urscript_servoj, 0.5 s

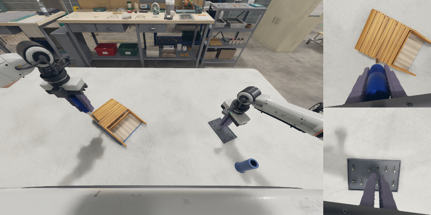R joints 51 58 -68 93 -113 80 -73, 453 -361 37, 1 -4 -100, 96 28 0, 9. L joints 72 64 -69 100 -97 95 33, 458 362 198, 1 0 -100, -1 -100 0, 37. Torso joints 405. Base. Head 0 52. Camera 145 0 607, 62 0 -79, 0 -100 0
servoj([0.8837, 1.0088, -1.1897, 1.6158, -1.9725, 1.3912, -1.2675]) # right
rq_move(236) # right
servoj([1.2590, 1.1172, -1.2116, 1.7378, -1.6945, 1.6658, 0.5781]) # left
rq_move(182) # left
set_torso([0.405])
set_base([0.000, 0.000, 0.0000])
set_head([0.0015, 0.9074])

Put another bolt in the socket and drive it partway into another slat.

servoj([0.8844, 1.0076, -1.1897, 1.6149, -1.9726, 1.3924, -1.2673]) # right
servoj([1.2524, 1.1152, -1.2155, 1.7348, -1.6992, 1.6591, 0.5773]) # left
rq_move(255) # left
set_base([0.000, 0.000, 0.0001])
set_head([0.0031, 0.9093])
